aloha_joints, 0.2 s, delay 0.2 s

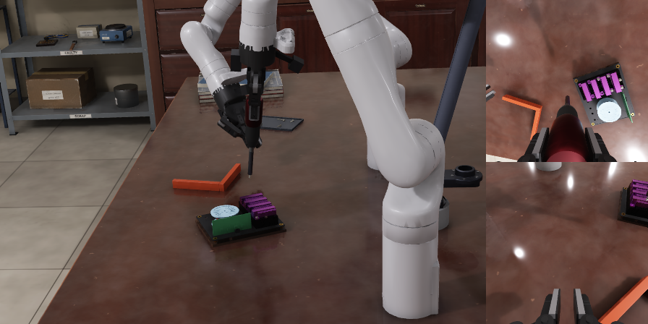R joints -35 53 -31 97 -2 69 143, 390 -312 843, -45 50 -74, 73 69 2, 14. L joints 25 25 -42 94 22 58 -75, 350 -59 1010, 12 -15 -98, -5 99 -16, 38. Camera 175 1571 1524, 12 -92 -36, -99 -10 -7
[0.428, 0.435, -0.726, 1.636, 0.378, 1.005, -1.311, 0.44, -0.616, 0.919, -0.541, 1.691, -0.032, 1.210, 2.488, 0.16]

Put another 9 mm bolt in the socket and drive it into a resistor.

[0.434, 0.437, -0.649, 1.613, 0.309, 1.069, -1.495, 0.32, -0.748, 0.816, -0.499, 1.763, 0.101, 1.125, 2.585, 0.13]
